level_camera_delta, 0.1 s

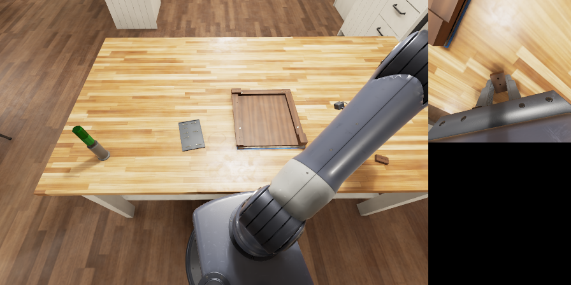R 505 685 421, 0 100 0, 57 0 82, 28. Base. Camera 1481, 0 86 51, 100 0 0

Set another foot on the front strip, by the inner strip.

R490481522500522500489 B500500500
